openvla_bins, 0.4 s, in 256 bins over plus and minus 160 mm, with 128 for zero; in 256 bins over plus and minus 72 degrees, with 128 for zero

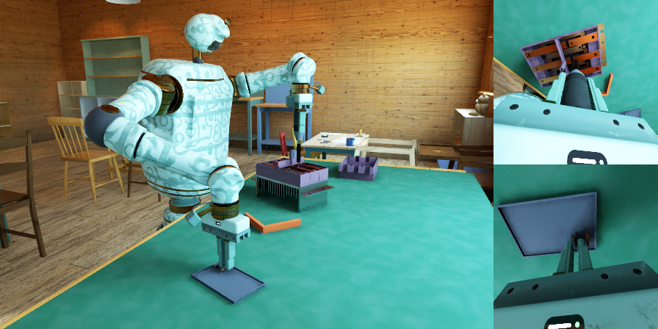R -48 231 853, 1 97 23, -77 -14 62, 9. L 182 -124 1255, 1 97 23, 21 22 -95, 37. Base. Camera 445, -1 -97 -23

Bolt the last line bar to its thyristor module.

128 132 129 128 128 128 22 128 129 129 128 128 128 62 128 128 128
